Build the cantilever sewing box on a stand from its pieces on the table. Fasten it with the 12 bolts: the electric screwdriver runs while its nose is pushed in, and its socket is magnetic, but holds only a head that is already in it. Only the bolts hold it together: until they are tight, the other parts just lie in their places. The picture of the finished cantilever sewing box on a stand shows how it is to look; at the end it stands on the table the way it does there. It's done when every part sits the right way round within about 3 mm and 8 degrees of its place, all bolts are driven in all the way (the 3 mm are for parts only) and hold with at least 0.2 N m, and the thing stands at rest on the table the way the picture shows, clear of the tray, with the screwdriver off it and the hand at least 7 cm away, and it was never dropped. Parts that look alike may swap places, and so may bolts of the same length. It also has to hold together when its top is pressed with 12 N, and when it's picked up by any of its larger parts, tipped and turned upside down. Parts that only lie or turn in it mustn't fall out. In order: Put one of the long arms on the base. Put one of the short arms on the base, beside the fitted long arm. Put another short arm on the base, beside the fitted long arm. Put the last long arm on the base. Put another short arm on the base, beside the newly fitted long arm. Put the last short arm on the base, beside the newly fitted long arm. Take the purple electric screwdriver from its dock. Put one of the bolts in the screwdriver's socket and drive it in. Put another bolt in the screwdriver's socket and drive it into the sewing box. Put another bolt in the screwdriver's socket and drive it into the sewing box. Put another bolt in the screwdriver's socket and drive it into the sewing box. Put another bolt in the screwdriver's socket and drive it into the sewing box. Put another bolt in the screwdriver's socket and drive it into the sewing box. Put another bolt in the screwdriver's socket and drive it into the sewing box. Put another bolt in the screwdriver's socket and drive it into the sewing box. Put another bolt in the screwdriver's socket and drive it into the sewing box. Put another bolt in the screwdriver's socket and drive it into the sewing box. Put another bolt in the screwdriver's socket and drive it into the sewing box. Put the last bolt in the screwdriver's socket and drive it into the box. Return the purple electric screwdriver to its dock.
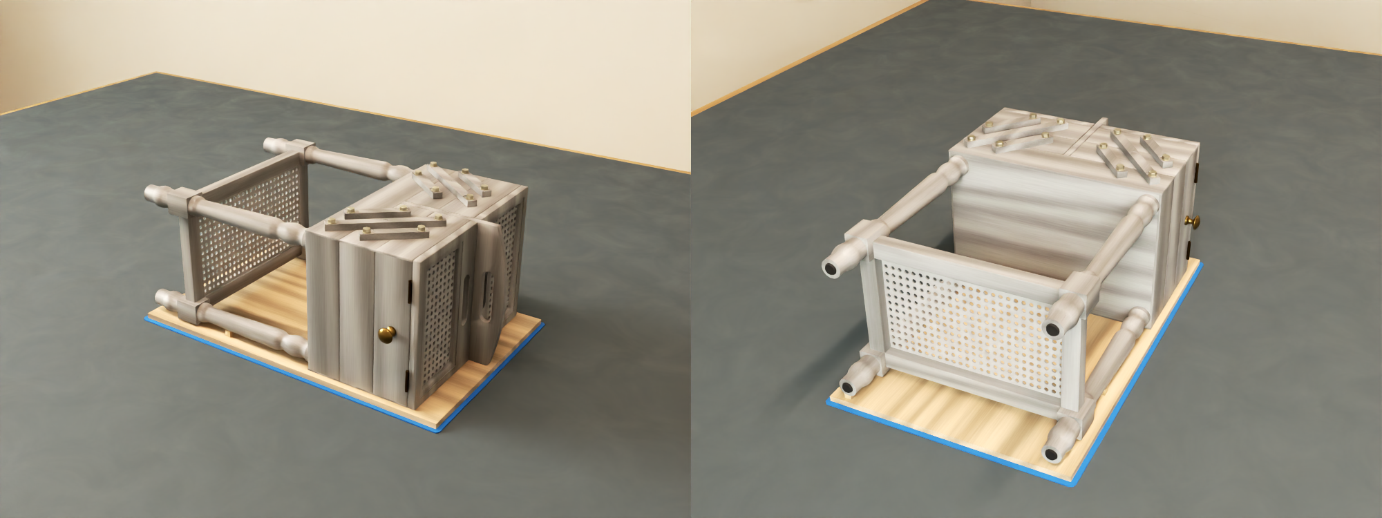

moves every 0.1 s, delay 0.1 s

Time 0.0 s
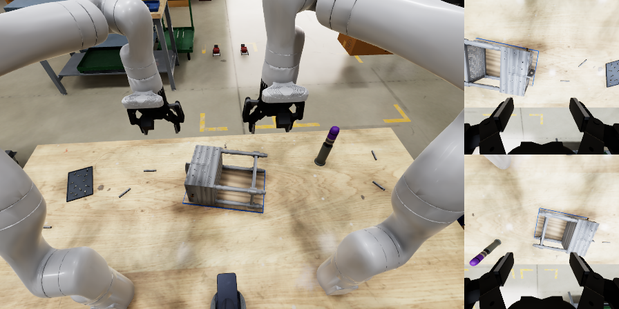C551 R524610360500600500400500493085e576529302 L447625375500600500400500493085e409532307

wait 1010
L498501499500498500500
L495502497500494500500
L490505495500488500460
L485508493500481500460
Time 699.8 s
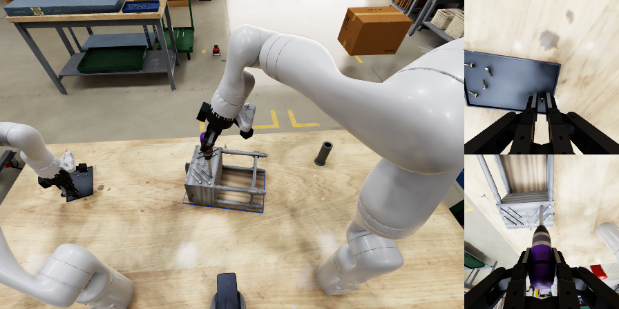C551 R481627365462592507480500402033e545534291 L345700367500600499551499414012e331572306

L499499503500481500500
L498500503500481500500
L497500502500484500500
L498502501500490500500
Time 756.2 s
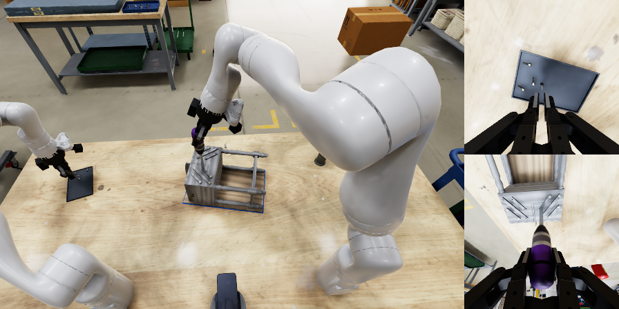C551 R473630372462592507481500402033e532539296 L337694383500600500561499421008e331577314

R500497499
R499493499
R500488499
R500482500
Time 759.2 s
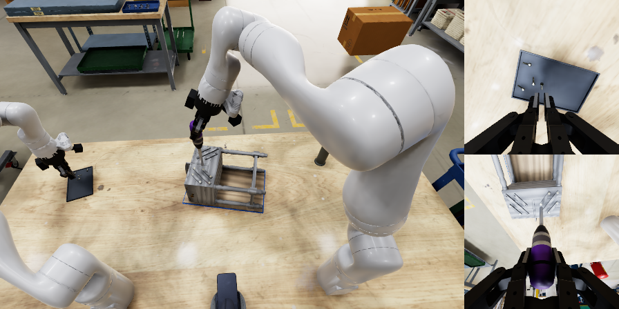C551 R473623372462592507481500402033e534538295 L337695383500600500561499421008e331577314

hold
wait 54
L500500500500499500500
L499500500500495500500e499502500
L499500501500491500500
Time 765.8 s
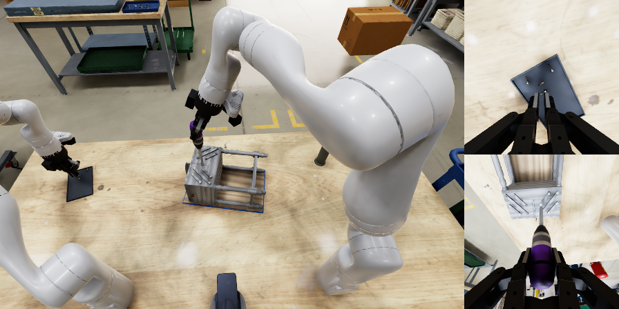C551 R473623372462592507481500402033e534538295 L338695385501600500600499493008e348564326

L501499502500466500500e531490520
L501499503500467500500
L502499504500468500500
L502500503500468500500
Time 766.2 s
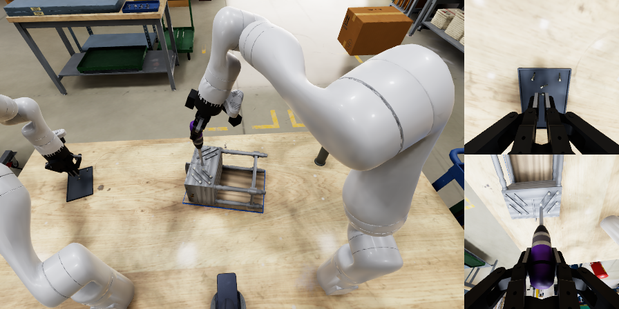C551 R473623372462592507481500402033e534538295 L339695386501600500591499543008e361560334

L501500502500468501500
L501500502500468500500
L501500502500468500500
L500499502500468500500
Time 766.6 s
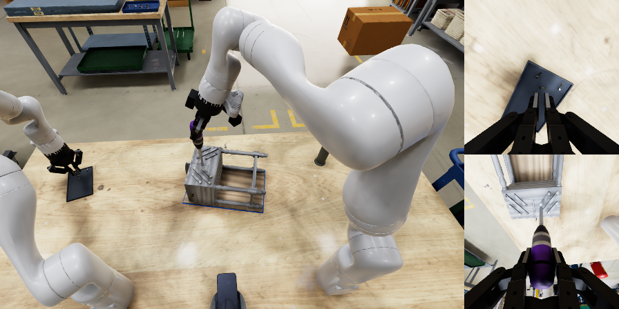C551 R473623372462592507481500402033e534538295 L340695387501600500560499580008e366559338

L503499503500468500500
L502500502499468500500
L502501502499468500500
L501500503500468500500
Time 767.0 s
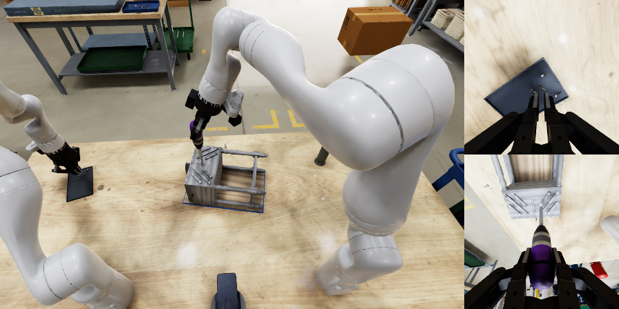C551 R473623372462592507481500402033e534538295 L341695388501600500517500599008e372559342

L502500504500468500500
L502500504500468500500
L502501503500469500500e518503513
L501500502500471501500
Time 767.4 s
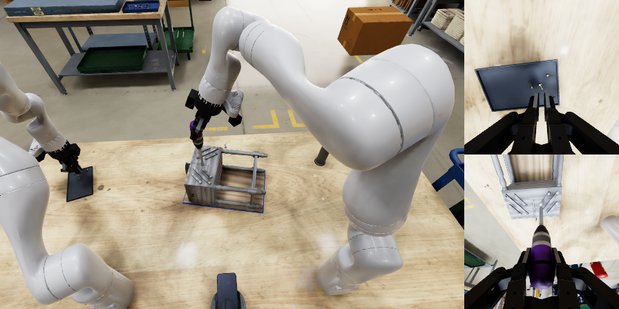C551 R473623372462592507481500402033e534538295 L342695390501600501469500595008e377560346

L502500502500476500500
L501500502499483500500
L500501501499490500500
L501501502500496500500
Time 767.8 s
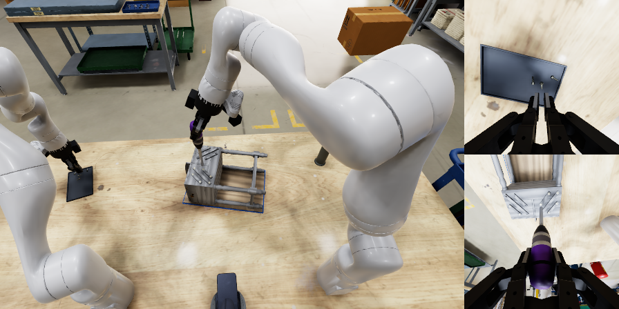C551 R473623372462592507481500402033e534538295 L343695391500600500441500581008e383561350

hold
L500500499
hold
L500499500
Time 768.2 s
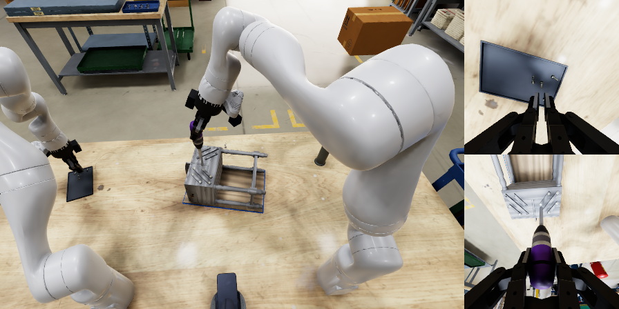C551 R473623372462592507481500402033e534538295 L343695391500600500439500579008e383561351

hold
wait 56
L500502500
L500503501500499500500
L500507500
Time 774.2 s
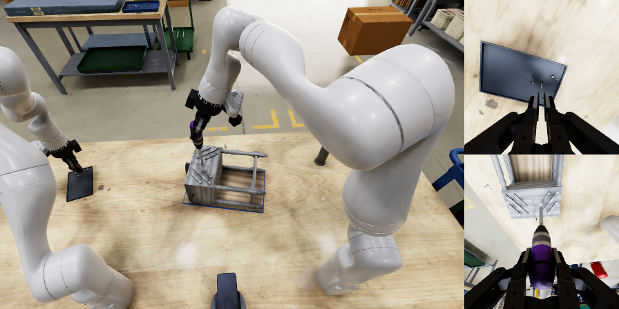C551 R473623372462592507481500402033e534538295 L343695391500600500439500579008e383561351

L500509500500499500500
L501509499500498500500
L501506500
L500503500
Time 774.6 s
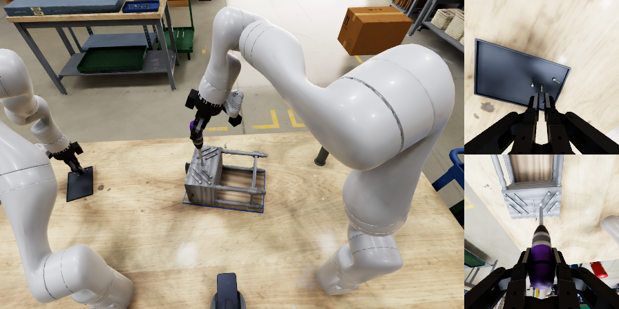C551 R473623372462592507481500402033e535538295 L343698391500600500438500578008e382563352

L500503500
L500503500
L500504500
L500504499
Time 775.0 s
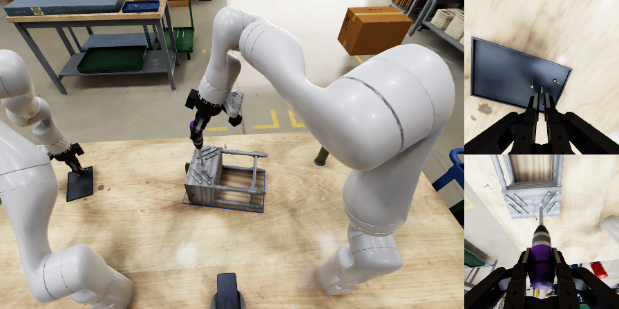C551 R473623372462592507481500402033e535538295 L343700391500600500437500578008e382564353

L500504499
L499503500
hold
L499501501
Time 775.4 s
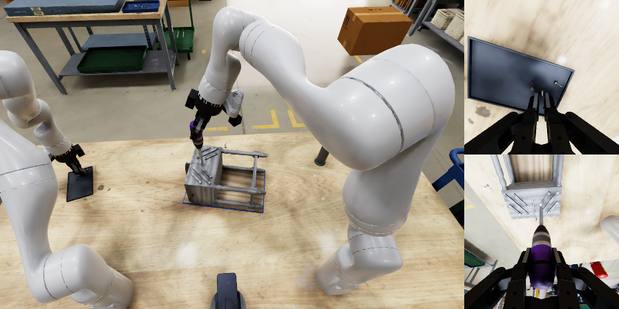C551 R473623372462592507481500402033e535538295 L343701391500600500437500578008e382564353

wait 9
L500500500
hold
L499500500
L499500499
L498500499
hold
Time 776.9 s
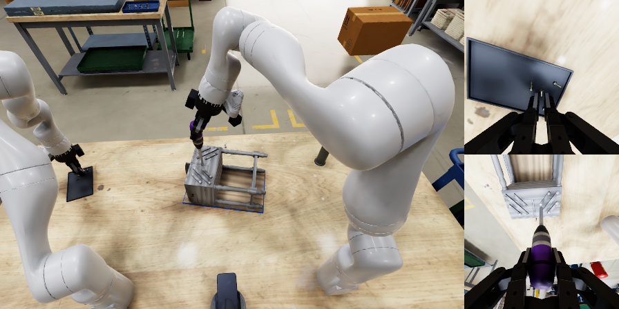C551 R473623372462592507481500402033e534538295 L342701391500600500437500578008e382565353

L499501499
hold
hold
L500501500500500500495
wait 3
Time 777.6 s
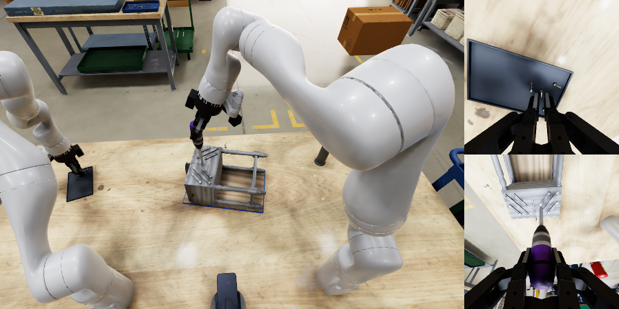C551 R473623372462592507481500402033e534538295 L342701391500600500437500578008e381565353

hold
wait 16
L500499500
L500497500
L502492500500502499500
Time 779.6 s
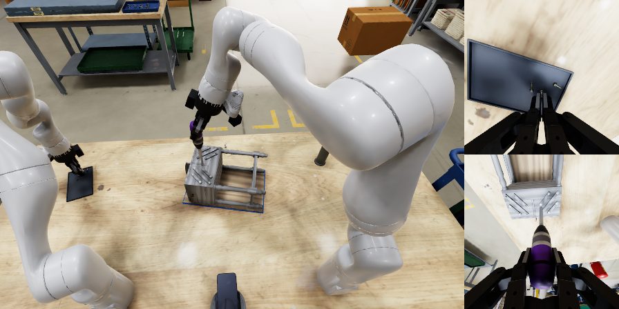C551 R473623372462592507481500402033e534538295 L342701390500600500437500578002e381565353

L504486499500505499500
L510484500501511498500
L517483500501518496500
L524483500502526494500e487487479
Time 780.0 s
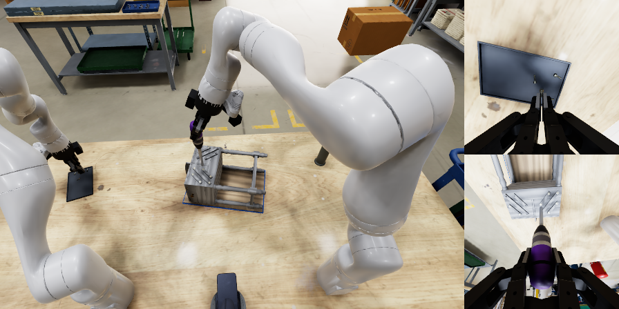C551 R473623372462592507481500402033e534538295 L345695390502600501447500585002e382561350

L529484499503531492500e475487471
L532486499504533492500e475490473
L532486500505533492500
L530486500505532492500
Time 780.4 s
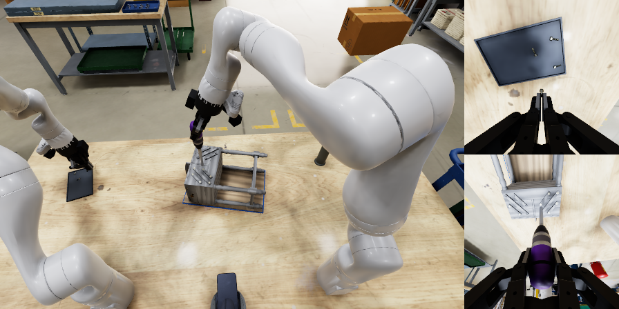C551 R473623372462592507481500402033e534538295 L357689390513599502490499600002e375556340

L529487498506530492500
L529487498507530493500
L530489498508530493500
L531491499508529492500
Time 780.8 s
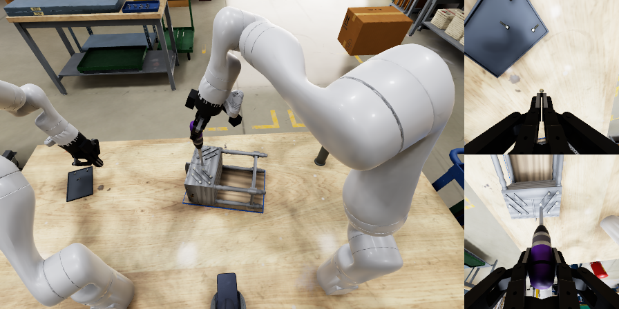C551 R473623372462592507481500402033e535538295 L370683389524597502535489593002e371553334

L530491499509529492500
L530490498510529493500
L530489498511528493500
L530488499513528493500e484502486
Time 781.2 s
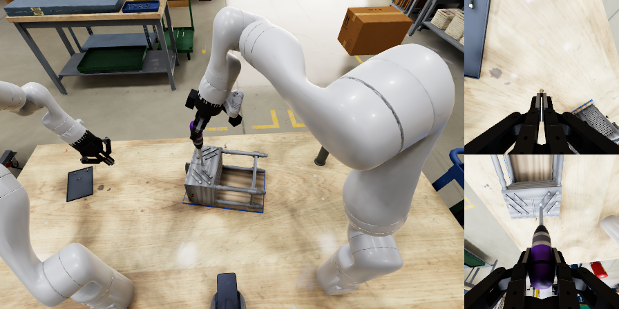C551 R473623372462592507481500402033e535538295 L382679388535594502569472567002e367553329

L530488499513529493500
L531489497514529493500
L532489497515528492500
L533489498516528492500
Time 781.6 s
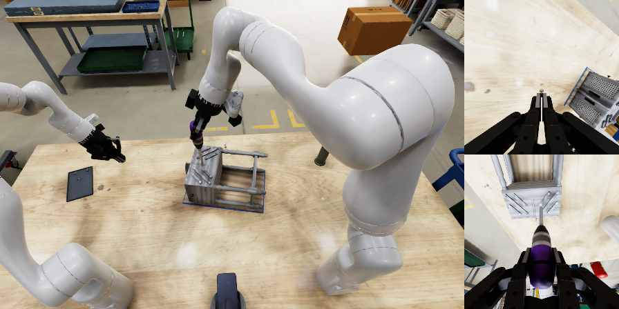C551 R473623372462592507481500402033e535538295 L395674387545589504586455526002e361553324

L534490499516529493500
L534489499518529493500
L534488497519528492500
L534487497521528492500
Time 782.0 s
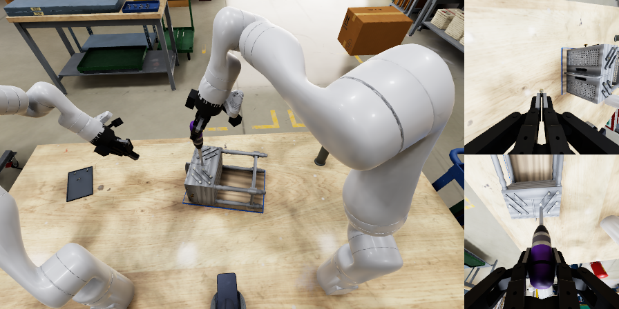C551 R473623372462592507481500402033e535538295 L410670387556583504581446477002e355556322

L534487499522528492500
L534488498523528492500e474523499
L534488499525528493500
L534488498525527493500
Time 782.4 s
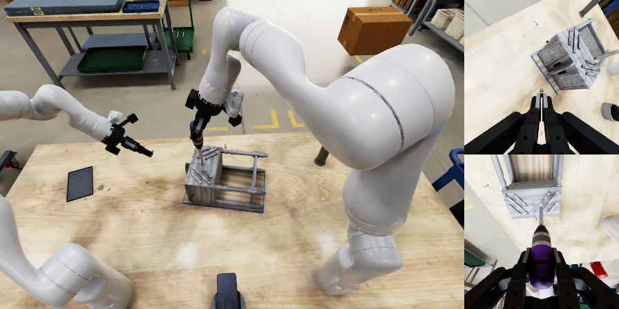C551 R473623372462592507481500402033e535538295 L424664387566575505556455430002e345563320

L534487498526526493500
L532488498525524493500
L529489498523520493500
L523491498518516495500
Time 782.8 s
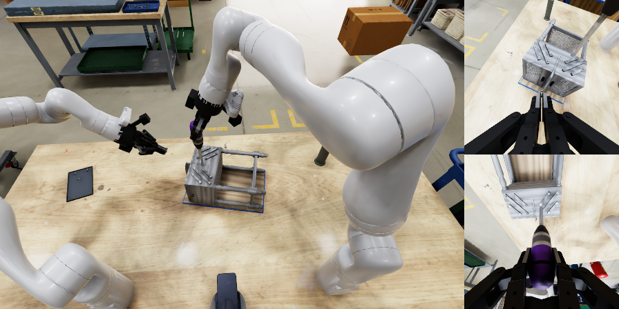C551 R473623372462592507481500402033e535538295 L438659386575566505521483404002e337574322

L515494498512511496500
L510496500507506497500e497507504
L504498500504502499500
hold
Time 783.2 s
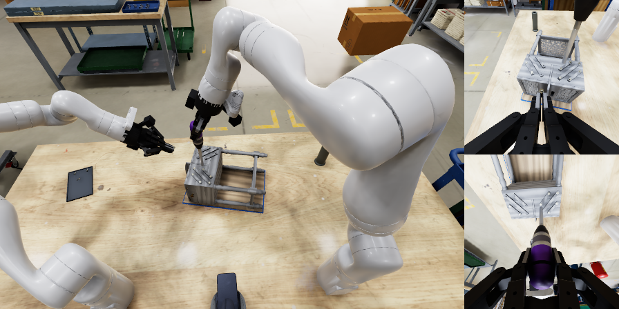C551 R473623372462592507481500402033e535538295 L444657386579562504506499400002e333581325

L499500500500500500500
hold
hold
hold
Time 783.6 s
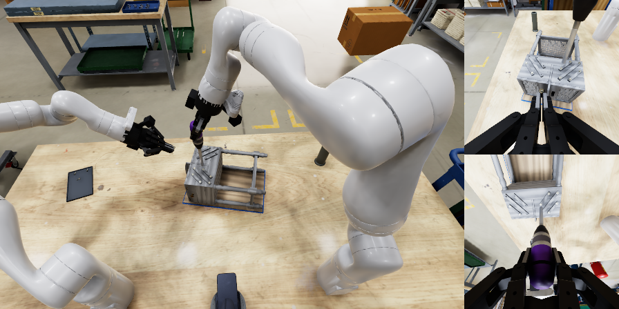C551 R473623372462592507481500402033e535538295 L444657386579562505506500400002e334580324

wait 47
R500498501500500501500
R499496504500500504500
R499492510499501509500
R499487516499501515500e514495511
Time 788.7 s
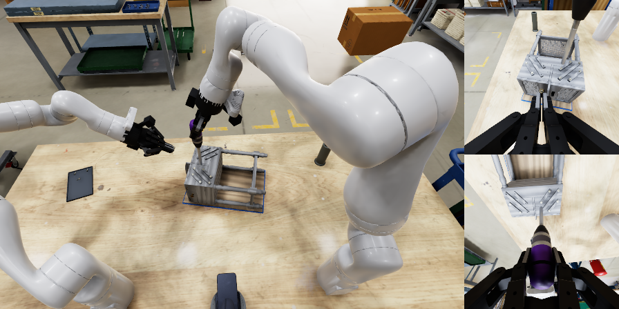C551 R473622373459591507481499402033e535537296 L444657386579562505506500400002e334580324

R498484521498501521500
R495483524498501524500e523494525
R495486524498502523500e523495527
R495490519499502518500
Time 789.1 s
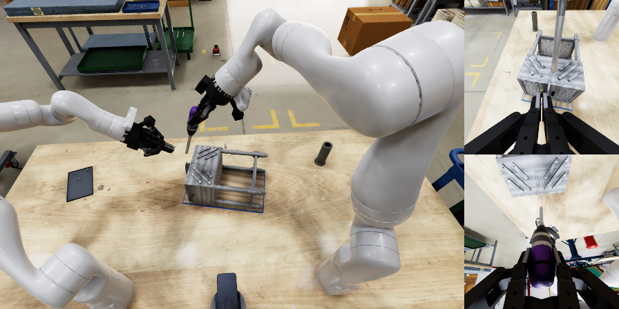C551 R471616382434575506481490402033e542535303 L444657386578562505506500400002e334580324

R495495512499501512500
R496500506500501506500
R497503502500500503500
R498502500500500501500
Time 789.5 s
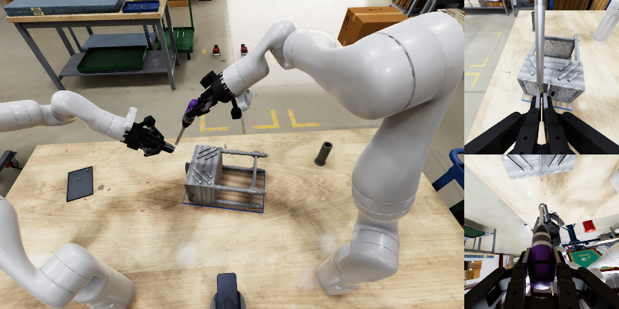C551 R469615387424564506481487403033e544536310 L444657386578562505506500400002e334580324

R500501500
hold
hold
hold
hold
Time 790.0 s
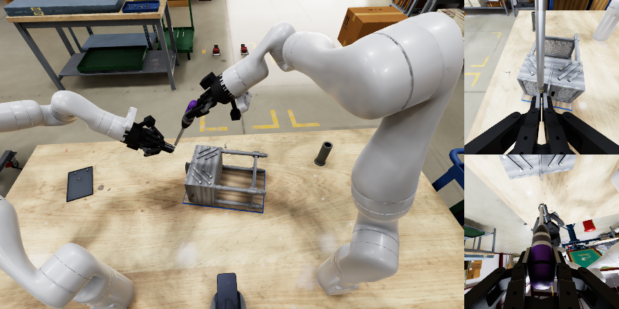C551 R469616387424564506481487403033e544536310 L444657386579562505506499400002e334580324

hold
R500499500
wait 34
R500500500
R499503499
R499505499
R498505499
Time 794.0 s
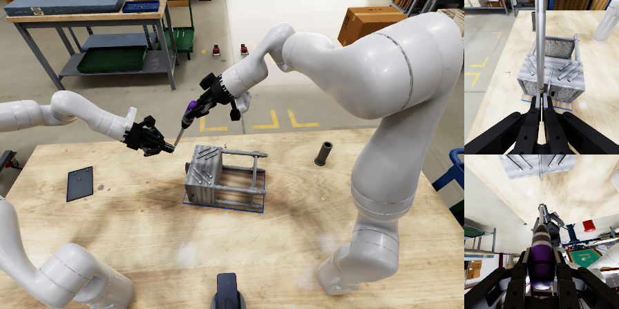C551 R469616386424564506481487403033e544536310 L444657386579562505506499400002e334580324

R498503500
R498503499
R498503499
L501499500
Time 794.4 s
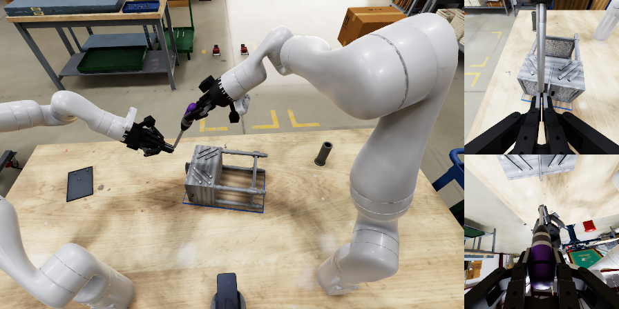C551 R468618386423564506481487403033e543536310 L444657386578562505506499400002e334580324

R499502499
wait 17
R499501499
R500500499
R501498499
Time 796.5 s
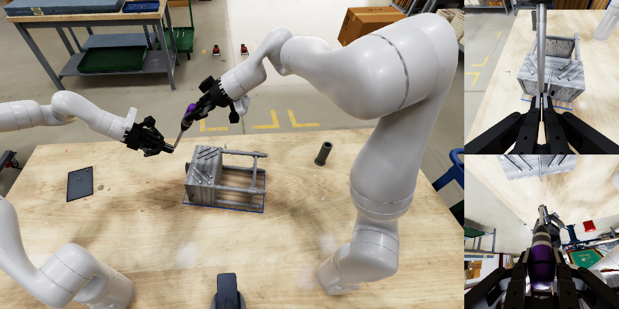C551 R468618386423564506481487403033e543536310 L444657386578562505506499400002e334580325

hold
hold
R499500500
R498501500
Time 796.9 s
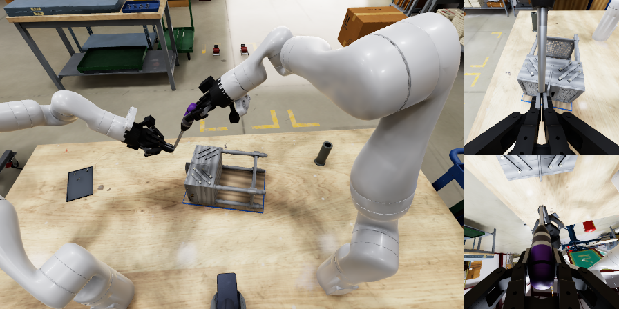C551 R468618386424564506481487403033e543536310 L444656386579562505506500400002e334580325

R498502499
R498503499
hold
hold
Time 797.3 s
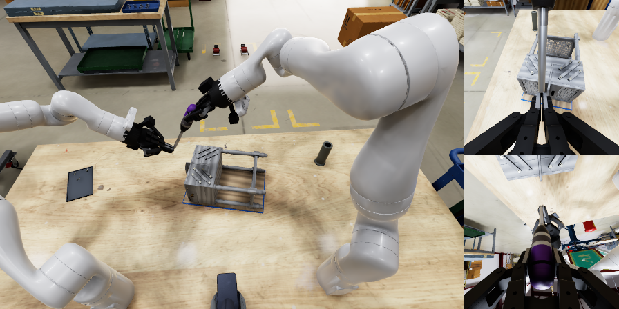C551 R468619386423564506481487403033e543536310 L444657386578562505506499400002e334580325

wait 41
L501499500500500500514
L501499500500500500503
hold
L501499500
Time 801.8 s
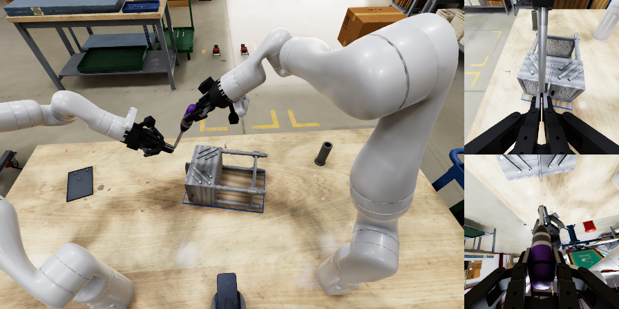C551 R468619386424564506481487403033e543536310 L444657386578562505506499400009e334580325

L499499500
L496497500
L492495500
L486493500
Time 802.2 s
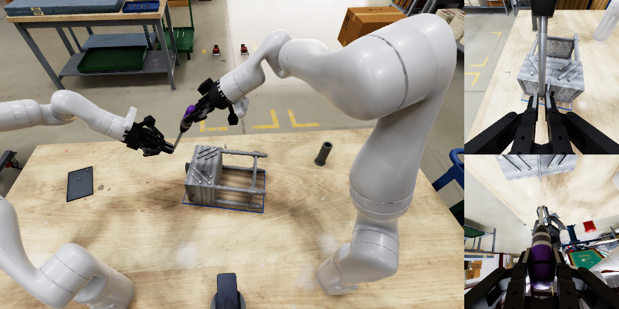C551 R467619385423564506481487403033e543536310 L444656385578562504506499400010e334580324

R503500501 L478493500499499502497
R504497503 L469496499497498504500
R506494504500500497500 L465503497496498506500
R512495507501500493500 L457513498495496509506
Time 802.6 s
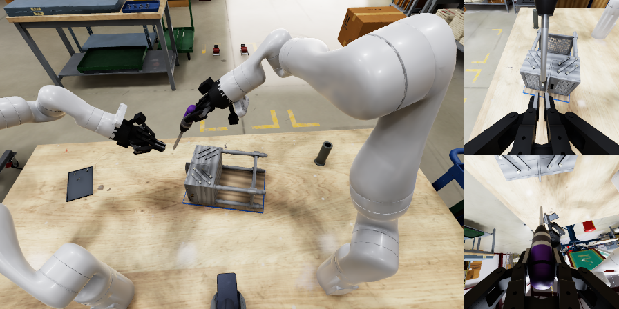C551 R468619386424564506481487403033e543536311 L435653385576564505508498400003e333577318

R517497511501499488500 L455518497494495511500
R523500517502498482500 L452519498494494512500
R526505519502498478500e477511507 L453517499494494512500
R525510519502499478500 L452516501494494513500
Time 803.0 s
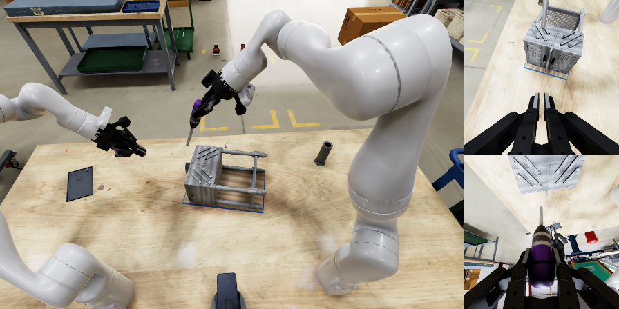C551 R475618390436576506481491402033e541537311 L416660384566575504516492402008e334571312

R519513516501499481500 L453517501494494513500
R515513512501499486500 L452520500494494513500
R510511507501500492500 L452521499495493513500
R505508503500500497500 L451520499495493513500
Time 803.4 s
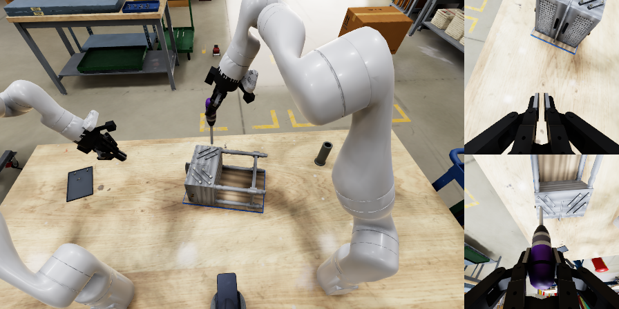C551 R483622397459591507481499402033e532542315 L396667384551586503527487404008e338566311

R501505500 L450518501496493514500
R500503500500500499500 L450518500496493514500e506495504
L452517500497493513500
L453518499497492513500
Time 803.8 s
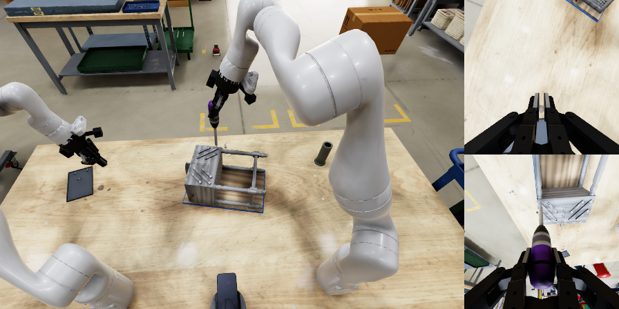C551 R485625398462592507481499402033e530543316 L375675384534594502539488409008e341564312

L454519500497492513500
L452518501498492514500
L454518500498493513500
L458518499499493512500
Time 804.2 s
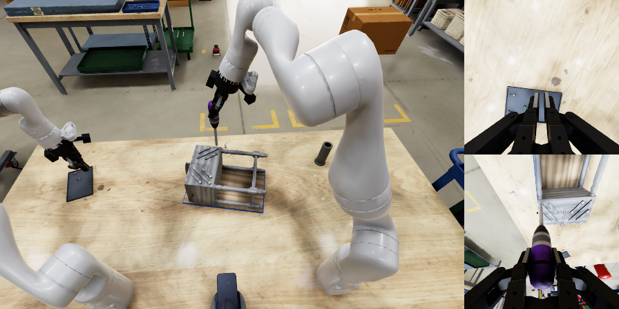C551 R485625398462592507481500402033e530543315 L354683384516599500551492415008e343563315

L466519498499494510500
L475519497499496507500
L485517498500498505500
L493513499
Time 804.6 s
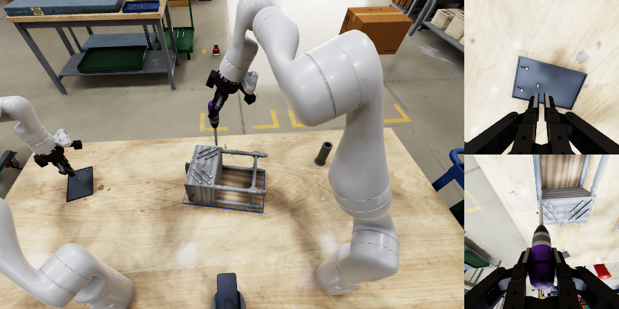C551 R485625398462592507481500402033e530543315 L339691383503600499559498419008e344565319

L498507501
hold
hold
L501500500
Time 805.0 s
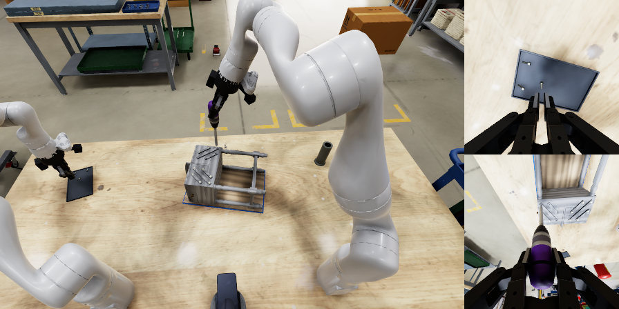C551 R485625398462592507481500402033e530543315 L337694383500600500560499420008e343566321

hold
hold
hold
hold
hold
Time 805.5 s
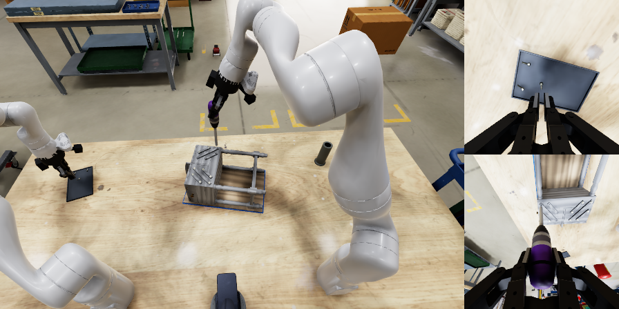C551 R485625398462592507481500402033e530543316 L337694383500600500560500420008e343566321

hold
hold
hold
hold
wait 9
